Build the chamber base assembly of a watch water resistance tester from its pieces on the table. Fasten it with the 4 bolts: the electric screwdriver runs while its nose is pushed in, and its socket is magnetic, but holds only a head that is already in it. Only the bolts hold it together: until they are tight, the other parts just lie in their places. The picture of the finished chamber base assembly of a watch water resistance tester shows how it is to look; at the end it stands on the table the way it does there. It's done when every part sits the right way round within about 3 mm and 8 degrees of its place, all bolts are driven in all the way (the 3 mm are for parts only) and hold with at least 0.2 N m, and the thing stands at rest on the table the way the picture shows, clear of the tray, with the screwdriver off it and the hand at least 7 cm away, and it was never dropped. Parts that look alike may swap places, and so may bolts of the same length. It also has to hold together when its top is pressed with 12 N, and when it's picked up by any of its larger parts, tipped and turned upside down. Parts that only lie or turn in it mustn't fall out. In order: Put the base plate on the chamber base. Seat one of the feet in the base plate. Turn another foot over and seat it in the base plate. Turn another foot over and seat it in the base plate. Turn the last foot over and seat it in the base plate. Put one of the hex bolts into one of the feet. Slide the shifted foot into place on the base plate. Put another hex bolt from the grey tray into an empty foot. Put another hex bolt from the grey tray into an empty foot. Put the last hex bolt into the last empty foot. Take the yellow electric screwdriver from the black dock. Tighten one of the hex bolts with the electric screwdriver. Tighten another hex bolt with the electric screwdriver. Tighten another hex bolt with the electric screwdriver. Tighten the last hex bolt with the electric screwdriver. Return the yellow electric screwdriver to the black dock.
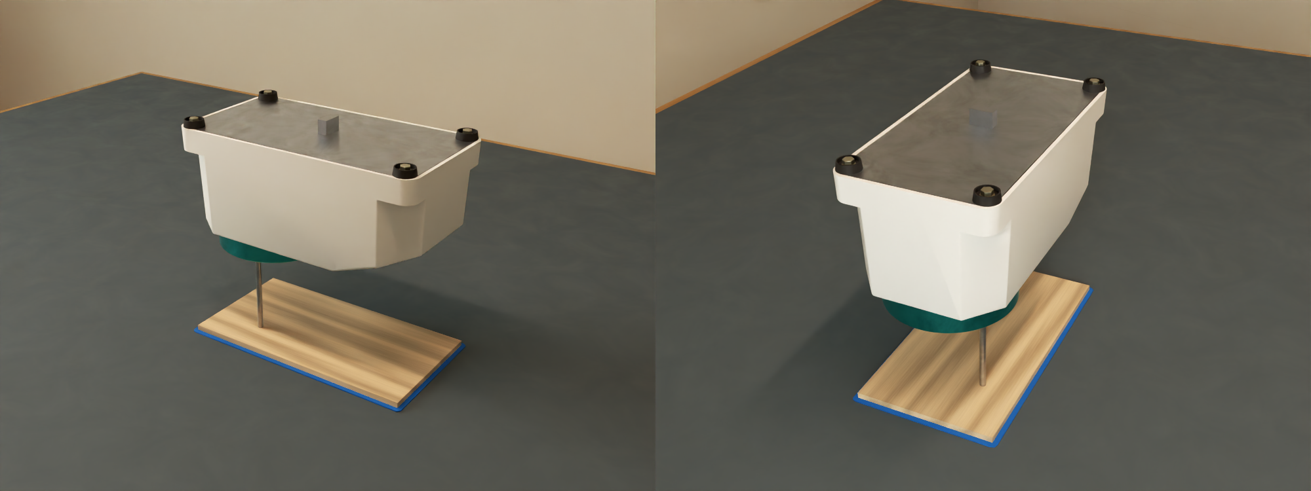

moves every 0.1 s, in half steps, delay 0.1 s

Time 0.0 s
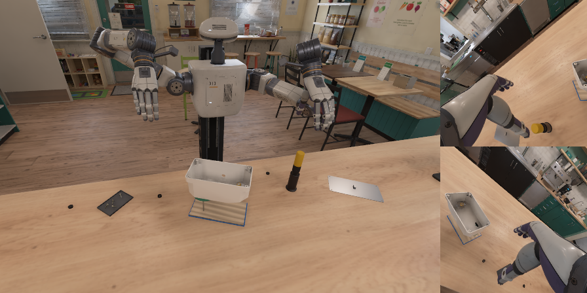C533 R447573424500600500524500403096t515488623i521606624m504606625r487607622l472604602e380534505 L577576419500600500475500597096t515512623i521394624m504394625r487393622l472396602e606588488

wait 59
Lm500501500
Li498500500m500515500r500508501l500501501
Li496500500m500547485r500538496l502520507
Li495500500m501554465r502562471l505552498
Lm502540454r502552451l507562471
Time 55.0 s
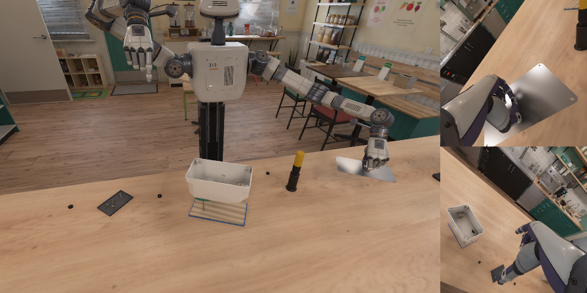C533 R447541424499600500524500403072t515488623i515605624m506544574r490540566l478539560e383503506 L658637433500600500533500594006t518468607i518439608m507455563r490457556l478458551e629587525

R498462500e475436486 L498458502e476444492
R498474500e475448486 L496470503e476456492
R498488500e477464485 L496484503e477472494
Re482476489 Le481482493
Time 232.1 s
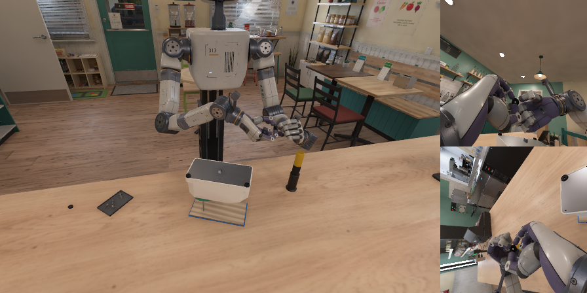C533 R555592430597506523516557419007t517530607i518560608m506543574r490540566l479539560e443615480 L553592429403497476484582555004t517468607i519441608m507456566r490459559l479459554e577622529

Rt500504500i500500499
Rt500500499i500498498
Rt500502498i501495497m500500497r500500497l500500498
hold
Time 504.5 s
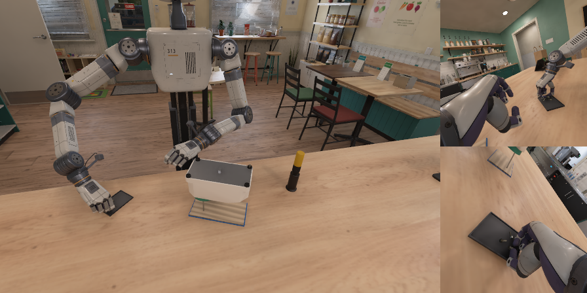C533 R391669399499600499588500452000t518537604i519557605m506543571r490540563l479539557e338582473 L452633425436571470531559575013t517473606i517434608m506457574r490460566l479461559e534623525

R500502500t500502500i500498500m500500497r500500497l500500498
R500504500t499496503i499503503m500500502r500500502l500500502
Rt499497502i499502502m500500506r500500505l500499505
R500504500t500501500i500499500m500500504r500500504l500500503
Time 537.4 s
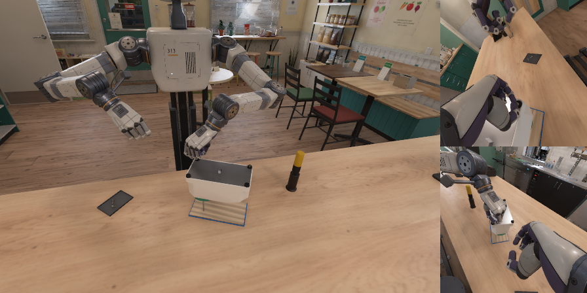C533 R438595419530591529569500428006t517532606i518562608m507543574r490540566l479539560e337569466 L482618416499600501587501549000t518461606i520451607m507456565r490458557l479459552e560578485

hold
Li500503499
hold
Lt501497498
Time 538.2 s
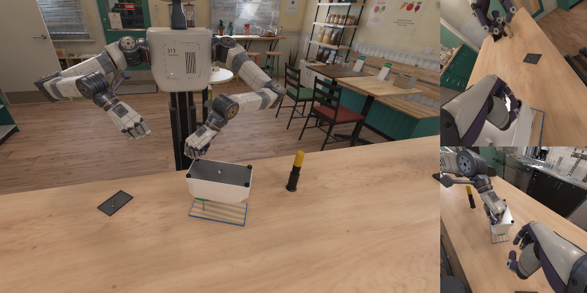C533 R438595419530591529569500428006t517532606i518562608m507543575r490540566l479539560e337569466 L481618416499600501587501549000t518460606i520451607m507456565r490458557l479459552e560578485

hold
hold
Li500501500
hold
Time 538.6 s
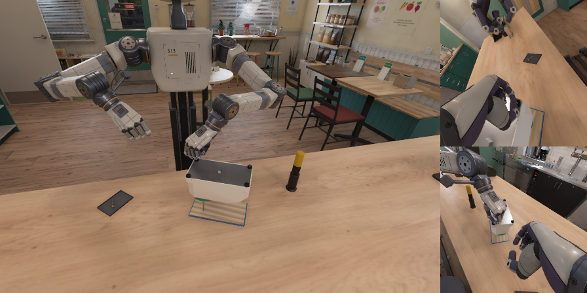C533 R438595419530591529569500428006t517532606i518562608m507543575r490540566l479539560e337569466 L481618416498600501587501549000t517459605i520452606m507456565r490458557l479459552e560578485

hold
hold
Lm500500501r500500501l500501501
hold
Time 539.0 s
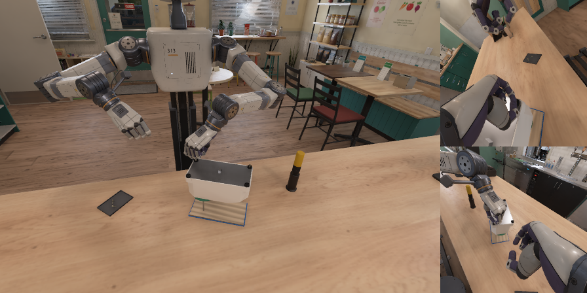C533 R438595419530591529569500428006t517532606i518562608m507543575r490540566l479539560e337569466 L481618416499600501587501549000t517459606i520452607m507456565r490458557l479459552e560578485

hold
Lm500500501
Lr500500501
hold
L500498502
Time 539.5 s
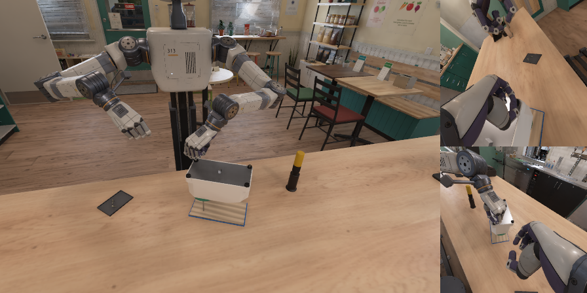C533 R438595419530591529569500428006t517532606i518562608m507543575r490540566l479539560e337569466 L481618416499600501587501549000t517459606i520452607m507456566r490458559l479459553e560578485

L500500500
hold
hold
hold
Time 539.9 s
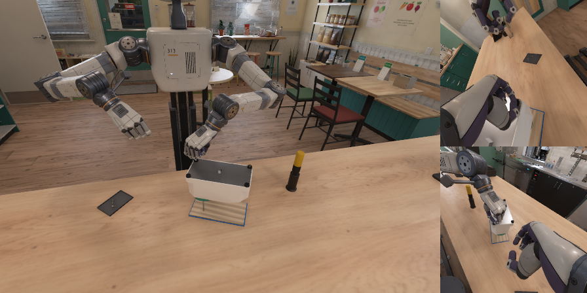C533 R438595419530591529569500428006t517532606i518562608m507543575r490540566l479539560e337569466 L481618416499600501587501549000t517459606i520452607m507456566r490458559l479459553e560578485

hold
hold
hold
hold
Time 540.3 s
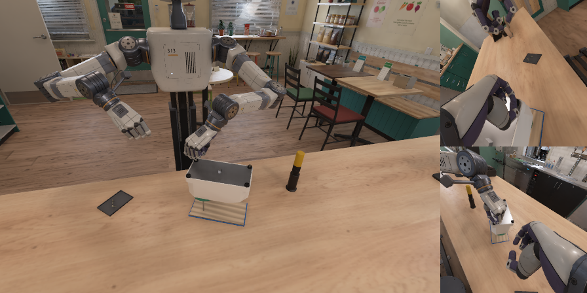C533 R438595419530591529569500428006t517532606i518562608m507543575r490540566l479539560e337569466 L481618416499600501587501549000t517459606i520452607m507456566r490458559l479459553e560578485

hold
hold
hold
hold
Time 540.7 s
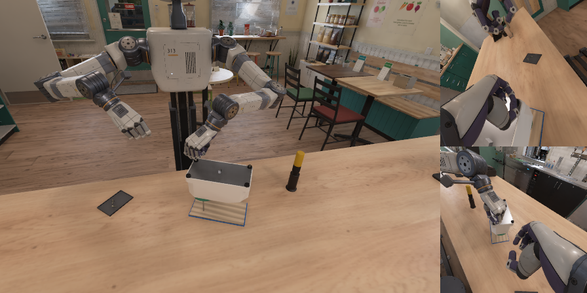C533 R438595419530591529569500428006t517532606i518562608m507543575r490540566l479539560e337569466 L481618416499600501587501549000t517459606i520452607m507456566r490458559l479459553e560579485

hold
hold
hold
hold
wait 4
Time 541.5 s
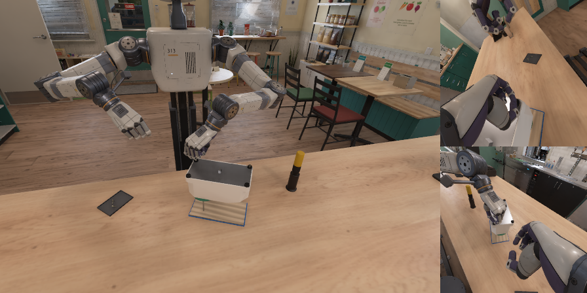C533 R438595419530591529569500428006t517532606i518562608m507543575r490540566l479539560e337569466 L481618416499600501587501549000t517459606i520452607m507456566r490458559l479459553e560578485

hold
hold
hold
hold
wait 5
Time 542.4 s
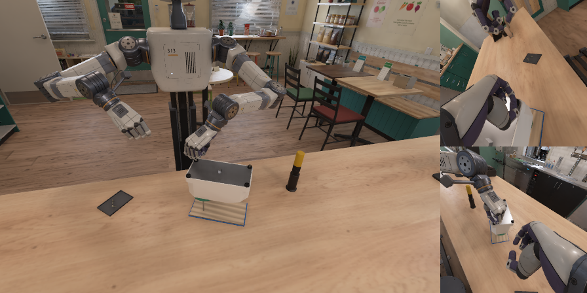C533 R438595419530591529569500428006t517532606i518562608m507543575r490540566l479539560e337569466 L481618416499600501587501549000t517459606i520452607m507456566r490458559l479459553e560578485

hold
hold
hold
hold
hold
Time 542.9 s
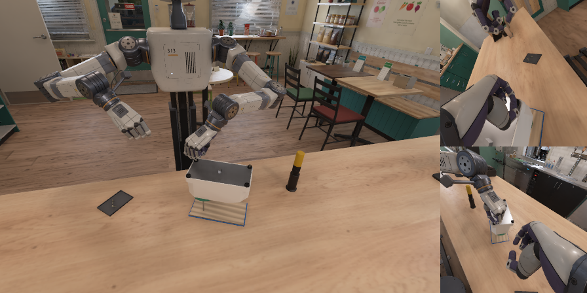C533 R438595419530591529569500428006t517532606i518562608m507543575r490540566l479539560e337569466 L481618416499600501587501549000t517459606i520452607m507456566r490458559l479459553e560578485

hold
hold
hold
hold
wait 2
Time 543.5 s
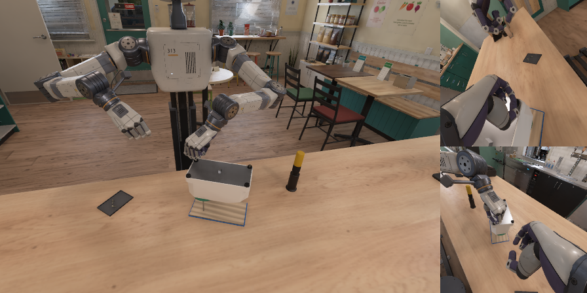C533 R438595419530591529569500428006t517532606i518562608m507543575r490540566l479539560e337569466 L481618416499600501587501549000t517459606i520452607m507456566r490458559l479459553e560578485

hold
hold
hold
hold
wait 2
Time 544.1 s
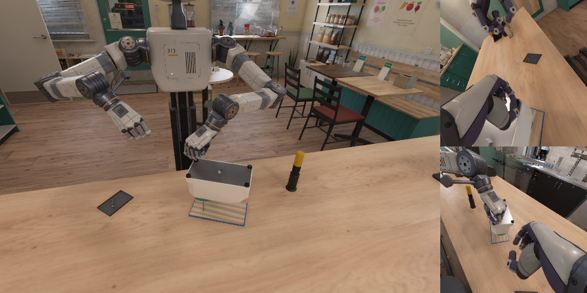C533 R438595419530591529569500428006t517532606i518562608m507543575r490540566l479539560e337569466 L481618416499600501587501549000t517459606i520452607m507456566r490458559l479459553e560578485

hold
hold
hold
hold
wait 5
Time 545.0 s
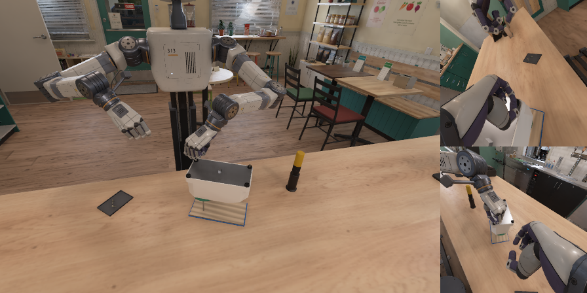C533 R438595419530591529569500428006t517532606i518562608m507543575r490540566l479539560e337569466 L481618416499600501587501549000t517459606i520452607m507456566r490458559l479459553e560578485

hold
hold
hold
hold
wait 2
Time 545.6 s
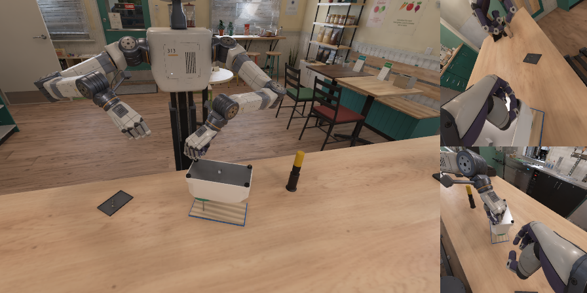C533 R438595419530591529569500428006t517532606i518562608m507543575r490540566l479539560e337569466 L481618416499600501587501549000t517459606i520452607m507456566r490458559l479459553e560578485

hold
hold
hold
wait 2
L500498502
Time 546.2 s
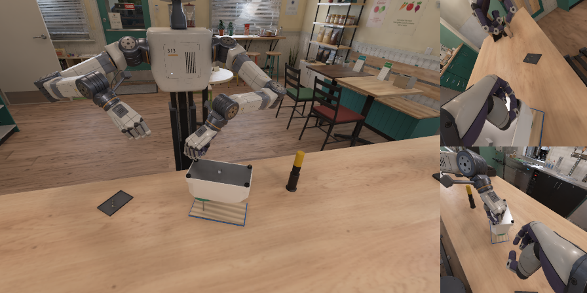C533 R438595419530591529569500428006t517532606i518562608m507543575r490540566l479539560e337569466 L481618416499600501587501549000t517459606i520452607m507456566r490458559l479459553e560578485

L498496502
L498494502i500501499
L498490502t500501500i499498500m500501501r500501501l500500501
L500488500t500508501i498489501m500501505r500501504l500501504
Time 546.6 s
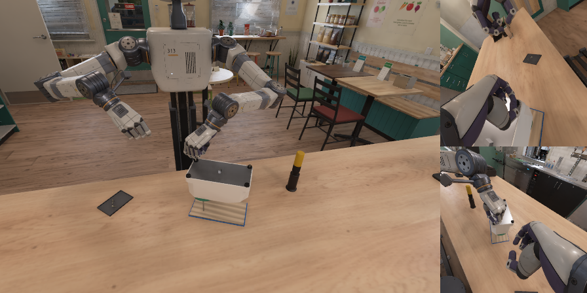C533 R438595419530591529569500428006t517532606i518562608m507543575r490540566l479539560e337569466 L481616417499600501587501549000t517459606i520451606m507456567r490458559l479460553e560578485

L502488498t500512500i498484501m499501507r500502506l500501505
L501492496t500514502i498485501r500501505l500501505
L501494496i498489500m500500502
L501496496t500505500i499494500m500499501
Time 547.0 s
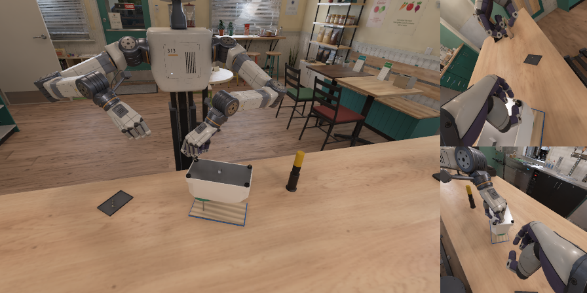C533 R438595419530591529569500428006t517532606i518562608m507543575r490540566l479539560e337569466 L481615416499600501587501549012t517472607i518435608m506457573r490460565l479461559e560577484

Lr500500501
hold
L500500500
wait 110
L500494500500498500500
L500486500500494500500
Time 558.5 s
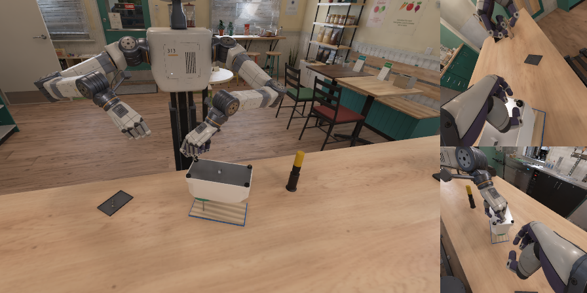C533 R438595419530591529569500428006t517532606i518562608m507543575r490540566l479539560e337569466 L482614416499600501587501549017t517475606i517430608m506456574r490460566l479461560e560577484

L500470500500486500500
L500454500500478500500
L500434500500468500500
L500416500500460500500
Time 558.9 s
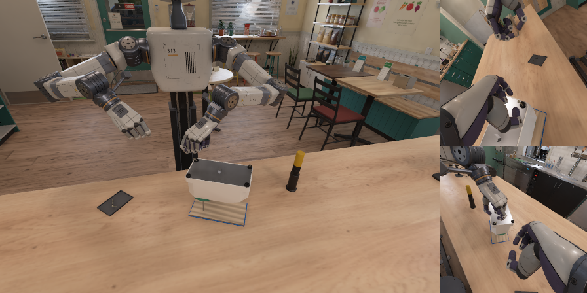C533 R438595419530591529569500428006t517532606i518562608m507543575r490540566l479539560e337569466 L482607416498600500580501559017t517475606i517430608m506456574r490460566l479461560e562573483

L500404500500452498500
L500398500502448498500
L498396500502446500500
L498396500500444500500e483434468
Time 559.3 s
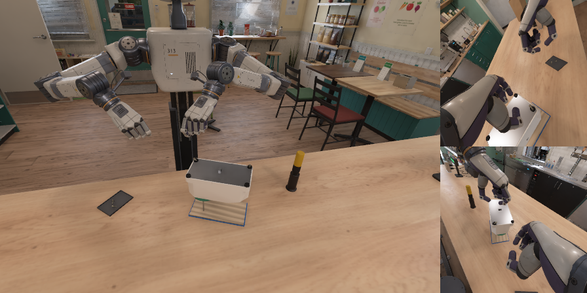C533 R438595419530591529569500428006t517532606i518562608m507543575r490540566l479539560e337569466 L482589416499600500559501581017t517475606i517430608m506456574r490460566l479461560e562566480

L500414500500444500500
L500438502500444498500
L500478502502446498500
L498510502502446500500
